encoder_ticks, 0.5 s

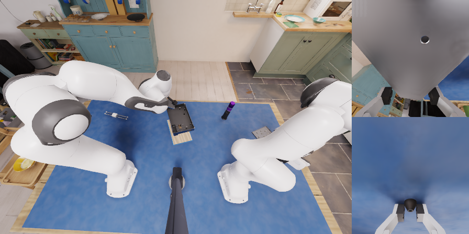R joints -43 21 -23 153 10 20 -30, 170 -701 16, -16 16 -97, -71 -71 0, 18. L joints 15 -7 18 143 -22 38 -66, 482 122 244, 26 15 -95, -88 44 -18, 59. Camera -89 3 901, 55 2 -83, 4 -100 0
1557,2287,1787,3792,2165,2274,1703,18,2215,1970,2250,3673,1795,2475,1302,59

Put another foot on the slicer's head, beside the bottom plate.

1557,2287,1787,3792,2165,2274,1703,14,2288,1939,2311,3665,1759,2463,1215,54
